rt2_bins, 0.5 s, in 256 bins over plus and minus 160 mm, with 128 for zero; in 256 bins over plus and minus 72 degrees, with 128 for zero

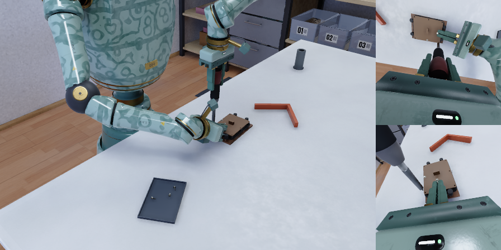R 470 8 800, -1 90 -44, 100 1 0, 2. L 432 9 947, -1 0 -100, 0 -100 0, 34. Base. Camera 1022 -780 1446, -55 62 -55, 75 67 0

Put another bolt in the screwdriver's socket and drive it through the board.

0 128 128 128 128 128 128 255 128 127 120 128 128 128 198 128 128 128
